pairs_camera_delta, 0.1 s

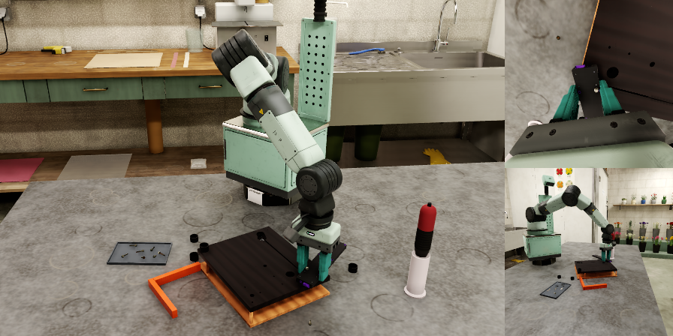R 135 228 1085, 0 91 41, -85 -22 48, 40. Camera 712, 0 -92 -40

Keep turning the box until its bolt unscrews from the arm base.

position x=+0 y=-1 z=+2 rotation rx=+0.0 ry=-11.9 rz=-5.2 grip=-10
